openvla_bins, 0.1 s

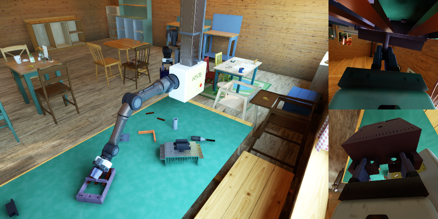R 30 -387 1874, 1 93 37, 100 -4 7, 71. L -403 386 1140, -43 80 -43, 88 25 -41, 11. Base. Camera 1024, 0 -85 -53

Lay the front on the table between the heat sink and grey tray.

128 128 128 128 128 128 166 117 123 135 127 133 131 1 128 128 128
